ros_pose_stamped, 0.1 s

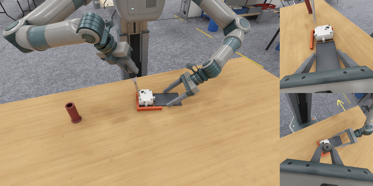R 464 -172 212, -19 53 -83, 67 68 28, 32. L 505 14 18, -19 -69 -70, -97 26 0, 96. Base. Camera 994 -313 589, -69 23 -69, 32 95 0
right_pose: {position: {x: 0.4645, y: -0.1720, z: 0.2122}, orientation: {x: -0.328, y: -0.898, z: -0.226, w: 0.186}}
right_gripper: {position: 0.0323}
left_pose: {position: {x: 0.5054, y: 0.0139, z: 0.0180}, orientation: {x: 0.561, y: -0.731, z: 0.234, w: 0.309}}
left_gripper: {position: 0.0957}
base: {forward: 0.0000, left: 0.0000, turn_left: 0.000}

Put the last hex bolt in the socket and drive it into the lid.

right_pose: {position: {x: 0.4644, y: -0.1724, z: 0.2130}, orientation: {x: -0.328, y: -0.898, z: -0.227, w: 0.186}}
right_gripper: {position: 0.0225}
left_pose: {position: {x: 0.5043, y: 0.0103, z: 0.0190}, orientation: {x: 0.559, y: -0.730, z: 0.237, w: 0.314}}
left_gripper: {position: 0.0856}
base: {forward: 0.0000, left: 0.0001, turn_left: 0.000}
